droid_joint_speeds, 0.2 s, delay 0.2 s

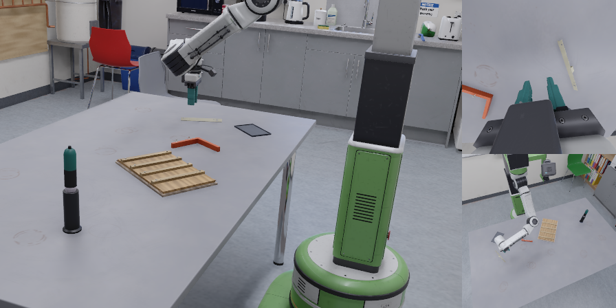R joints -8 49 79 82 -48 -93 -79, 700 -319 112, -1 -1 -100, 17 -99 1, 33. Torso joints 543. Base. Camera -177 1715 682, 30 -89 -34, -94 -34 7

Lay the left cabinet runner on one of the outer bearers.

[0.65, -0.07, -0.29, -0.50, 0.18, 0.17, -0.54, 0.68, 0.000, 0.000, 0.000, 0.00]
